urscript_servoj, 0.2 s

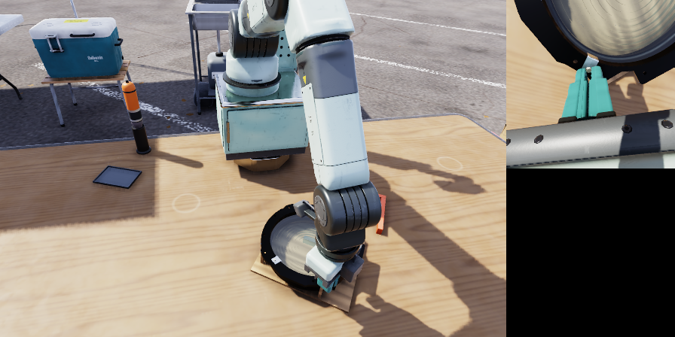R joints 0 59 5 88 1 37 -30, 523 23 67, -7 9 -99, -53 84 11, 6. Camera 814 -186 591, -77 16 -62, 18 98 2
servoj([-0.0052, 1.0245, 0.0857, 1.5385, 0.0250, 0.6505, -0.5319])
rq_move(239)

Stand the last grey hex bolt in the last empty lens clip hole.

servoj([-0.0464, 1.0041, -0.0030, 1.5900, 0.2013, 0.5742, -0.1865])
rq_move(255)
